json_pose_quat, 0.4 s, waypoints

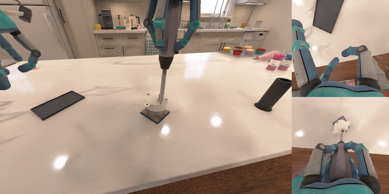R 402 -70 222, 1 4 -100, -57 -82 -3, 25, tips 0 -17 122, 20 0 122, 0 21 122, -18 0 122. L 406 255 168, 0 1 -100, 57 -82 -1, 13, tips 0 13 111, 96 0 109, 0 -14 111, -96 0 109. Base. Head -5 35. Camera 165 -7 258, 82 -7 -58, -8 -100 0
{"right": {"position": [0.402, -0.070, 0.222], "rotation": [0.018, -0.954, 0.300, 0.003], "gripper": 0.025, "thumb": [0.000, -0.017, 0.122], "index": [0.020, 0.000, 0.122], "middle": [0.000, 0.021, 0.122], "ring": [-0.018, 0.000, 0.122]}, "left": {"position": [0.406, 0.255, 0.168], "rotation": [0.005, -0.955, -0.298, 0.000], "gripper": 0.013, "thumb": [0.000, 0.013, 0.111], "index": [0.096, 0.000, 0.109], "middle": [0.000, -0.014, 0.111], "ring": [-0.096, 0.000, 0.109]}, "base": [0.000, 0.000, 0.000], "head": [-0.085, 0.612]}

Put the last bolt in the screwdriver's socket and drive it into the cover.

{"right": {"position": [0.402, -0.069, 0.221], "gripper": 0.010, "thumb": [0.000, 0.012, 0.100], "index": [-0.020, -0.003, 0.089], "middle": [0.000, -0.018, 0.092], "ring": [0.023, -0.003, 0.084]}, "head": [-0.082, 0.612]}
